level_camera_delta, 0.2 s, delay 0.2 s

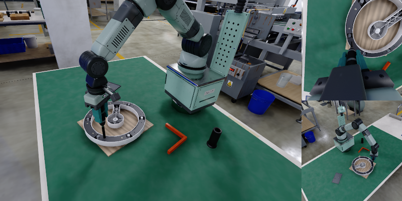R -169 446 495, 0 100 0, 39 0 92, 29. Camera 616, 4 58 81, 100 -6 0

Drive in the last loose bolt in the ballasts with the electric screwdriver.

R501504500500500500471
